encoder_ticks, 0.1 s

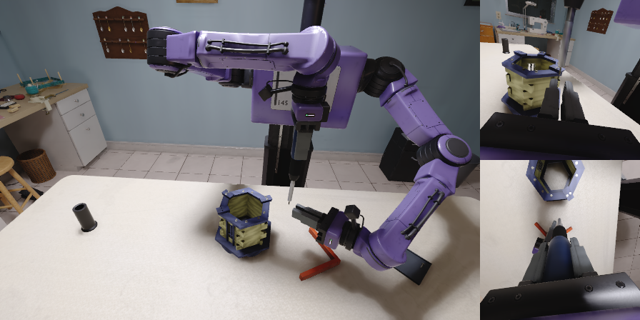R joints 111 27 88 108 75 109 131, 407 -21 339, 0 2 -100, -100 -7 0, 34. L joints 54 33 97 75 1 -90 96, 419 4 146, -50 -86 -7, -87 50 -2, 11. Torso joints 781. Base. Camera 889 -95 620, -82 -12 -56, -15 99 1
3308,2355,3045,3275,2901,3288,3544,34,2664,2427,3151,2898,2064,1027,3137,11,781,0,0,2048

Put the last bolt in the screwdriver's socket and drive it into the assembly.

3331,2442,3034,3312,2905,3308,3486,25,2666,2495,3173,2936,1984,1028,3045,11,781,0,0,2048
